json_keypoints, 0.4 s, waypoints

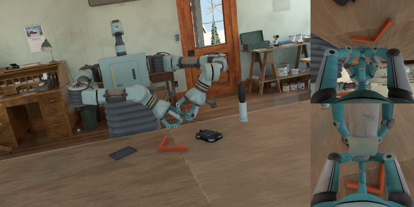R 494 219 859, 18 71 -68, 76 -54 -37, 0, tips 0 -8 132, 7 4 132, -6 4 132. L 499 232 883, -14 -57 -81, 94 17 -29, 12, tips 0 14 133, 12 -7 133, -12 -7 132. Base. Camera 1581 8 1247, -97 9 -24, 13 98 -15
{"right": {"points": [472.3, 133.4, 940.6, 486.7, 224.5, 863.2, 501.8, 213.6, 855.8], "thumb": [0.0, -7.7, 132.0], "index": [6.7, 4.3, 132.0], "middle": [-6.3, 3.7, 131.5]}, "left": {"points": [515.9, 300.5, 980.4, 513.8, 234.8, 878.7, 483.6, 229.2, 888.0], "thumb": [0.0, 13.8, 132.5], "index": [12.4, -7.1, 132.9], "middle": [-12.0, -7.3, 132.5]}, "base": [0.0, 0.0, 0.000]}

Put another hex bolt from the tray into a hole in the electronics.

{"right": {"points": [472.3, 133.4, 940.6, 486.6, 224.5, 863.1, 501.9, 213.6, 855.8], "thumb": [0.0, -5.2, 130.6], "index": [3.2, 2.2, 129.5], "middle": [-3.3, 1.6, 129.5]}, "left": {"points": [512.2, 291.9, 967.1, 509.9, 226.2, 865.5, 480.0, 220.7, 874.7], "thumb": [0.0, 13.6, 132.8], "index": [11.7, -6.5, 132.3], "middle": [-11.9, -6.9, 132.6]}, "base": [0.1, 0.0, 0.000]}
